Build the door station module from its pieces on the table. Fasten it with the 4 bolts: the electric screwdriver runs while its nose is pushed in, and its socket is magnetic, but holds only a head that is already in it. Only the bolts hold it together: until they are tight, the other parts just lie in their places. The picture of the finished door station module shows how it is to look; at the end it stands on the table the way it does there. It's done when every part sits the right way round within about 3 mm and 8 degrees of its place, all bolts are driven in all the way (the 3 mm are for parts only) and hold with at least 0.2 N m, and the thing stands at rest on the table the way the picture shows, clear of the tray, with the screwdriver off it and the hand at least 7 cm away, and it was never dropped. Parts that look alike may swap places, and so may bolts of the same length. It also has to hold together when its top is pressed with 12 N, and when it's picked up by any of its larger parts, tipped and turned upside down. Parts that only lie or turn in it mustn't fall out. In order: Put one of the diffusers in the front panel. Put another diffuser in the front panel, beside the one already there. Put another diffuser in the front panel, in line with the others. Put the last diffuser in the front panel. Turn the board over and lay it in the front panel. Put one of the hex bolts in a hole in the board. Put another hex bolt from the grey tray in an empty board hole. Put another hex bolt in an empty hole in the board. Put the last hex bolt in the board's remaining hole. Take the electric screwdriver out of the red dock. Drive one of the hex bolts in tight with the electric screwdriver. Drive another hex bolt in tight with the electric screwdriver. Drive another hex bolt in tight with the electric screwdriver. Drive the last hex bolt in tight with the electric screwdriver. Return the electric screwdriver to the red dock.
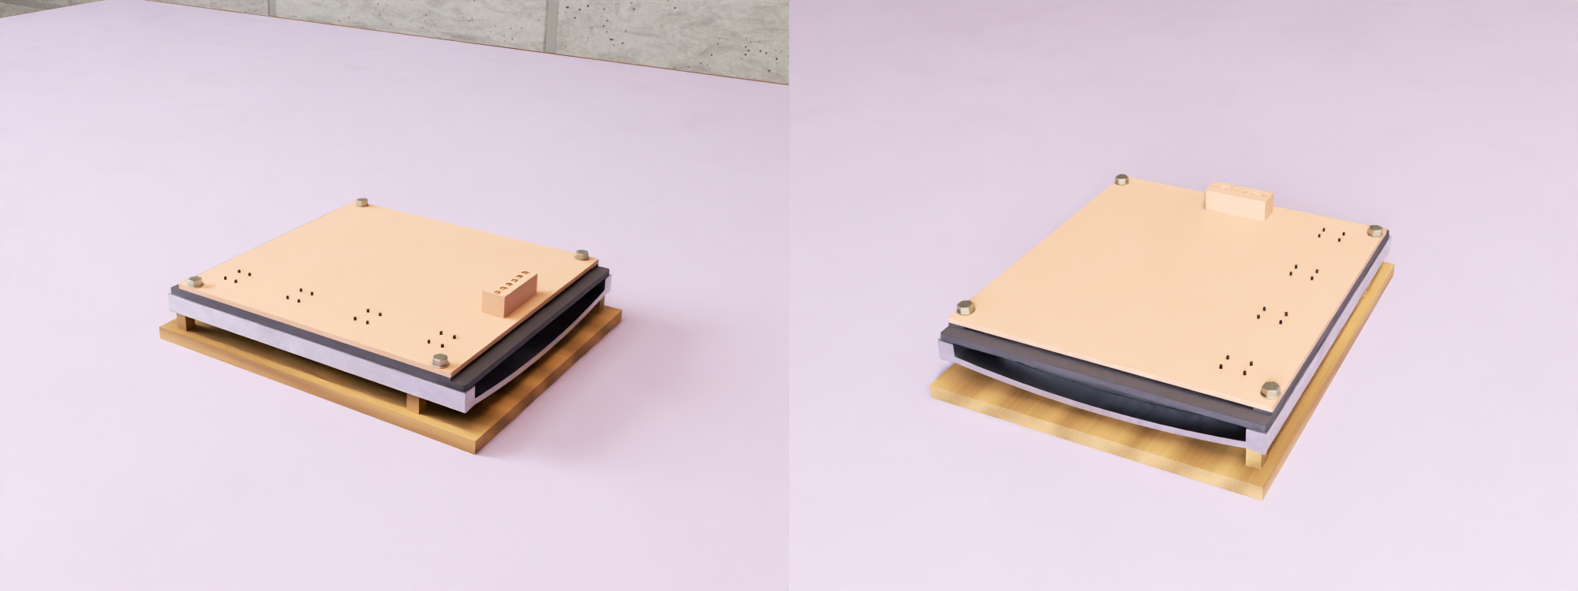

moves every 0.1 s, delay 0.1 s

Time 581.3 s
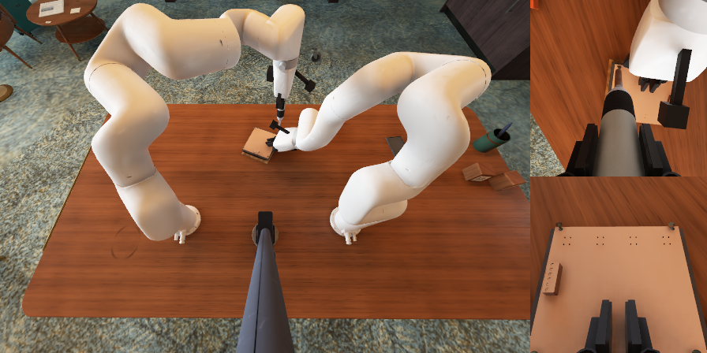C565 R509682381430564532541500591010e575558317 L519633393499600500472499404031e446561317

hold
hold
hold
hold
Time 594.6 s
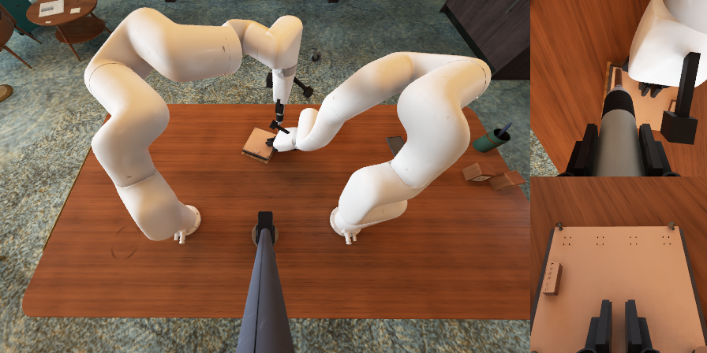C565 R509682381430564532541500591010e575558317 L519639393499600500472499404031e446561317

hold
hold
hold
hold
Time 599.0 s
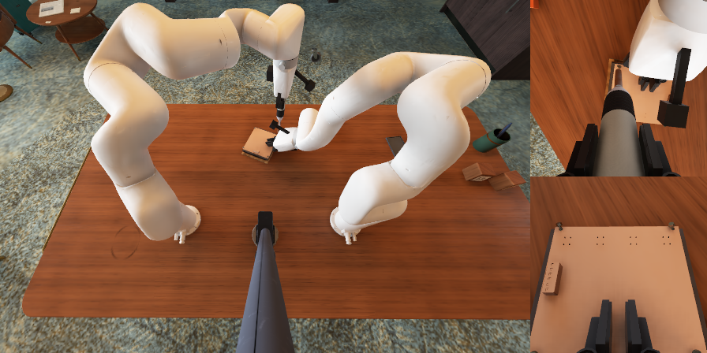C565 R509682381430564532541500591010e575558317 L519633393499600500472499404031e446561317

hold
hold
hold
hold
hold
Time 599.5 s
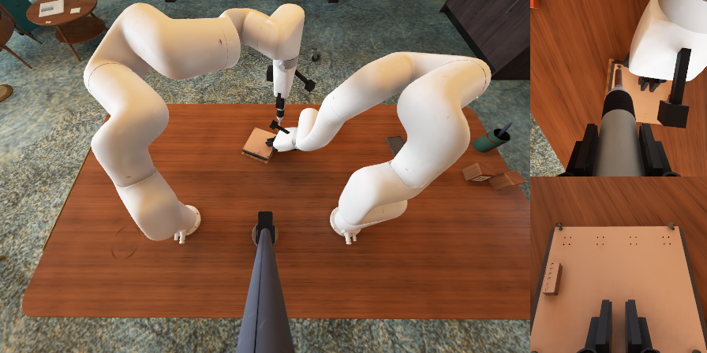C565 R509682381430564532541500591010e575558317 L519633393499600500472499404031e446561317

hold
hold
hold
hold
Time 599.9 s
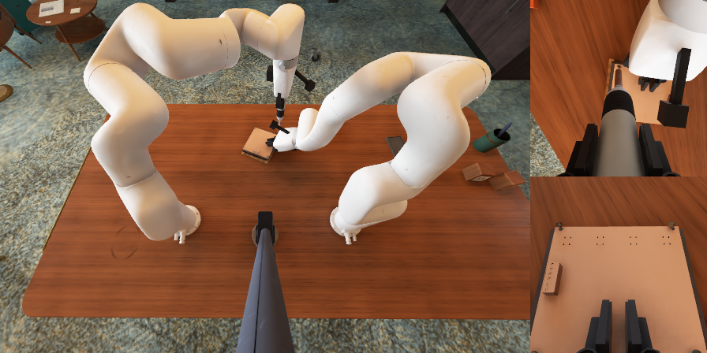C565 R509682381430564532541500591010e575558317 L519633393499600500472499404031e446561317

hold
hold
hold
hold
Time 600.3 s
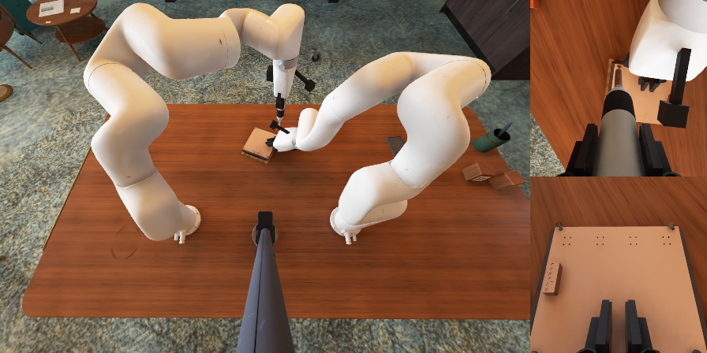C565 R509682381430564532541500591010e575558317 L519633393499600500472499404031e446561317

hold
hold
hold
hold
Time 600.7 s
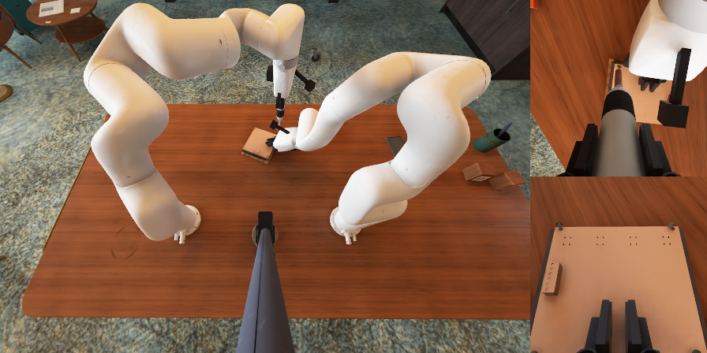C565 R509682381430564532541500591010e575558317 L519633393499600500472499404031e446561317

hold
hold
hold
hold
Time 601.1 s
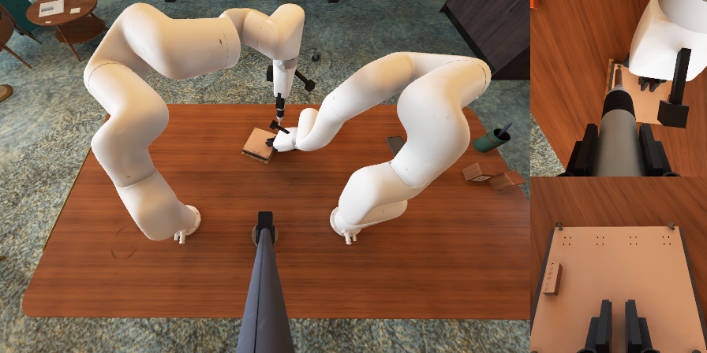C565 R509682381430564532541500591010e575558317 L519633393499600500472499404031e446561317

hold
hold
hold
hold
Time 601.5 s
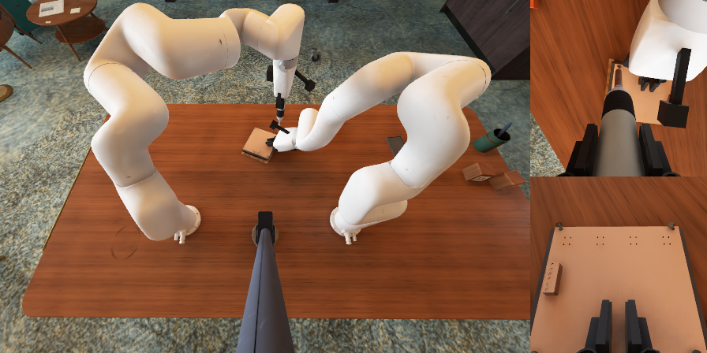C565 R509682381430564532541500591010e575558317 L519633393499600500472499404031e446561317

hold
hold
hold
hold
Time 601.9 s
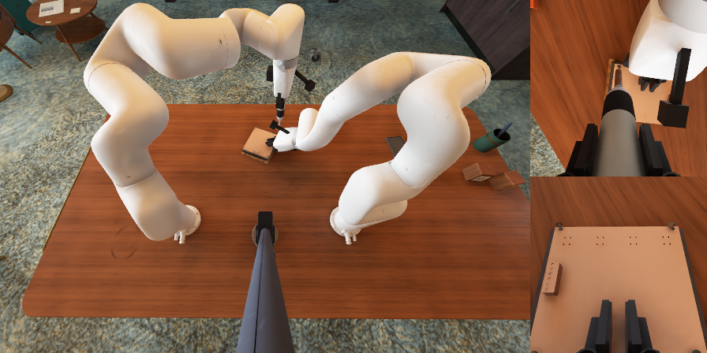C565 R509682381430564532541500591010e575558317 L519633393499600500472499404031e446561317

hold
hold
hold
hold
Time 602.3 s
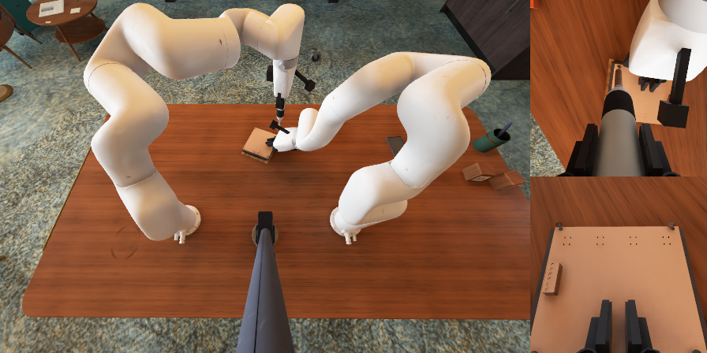C565 R509682381430564532541500591010e575558317 L519633393499600500472499404031e446561317

hold
hold
hold
hold
